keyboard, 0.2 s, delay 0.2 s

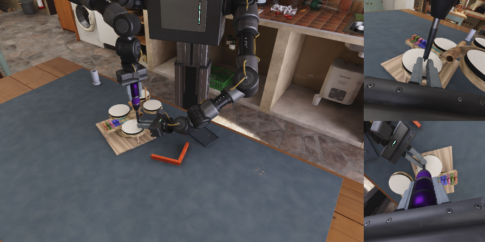R -194 572 893, 0 100 0, -82 0 -57, 34. L -182 723 888, -91 23 33, 34 0 94, 10. Camera 823, 0 62 78, 100 0 0

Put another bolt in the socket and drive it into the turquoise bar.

R> a9 r6 w4 x10
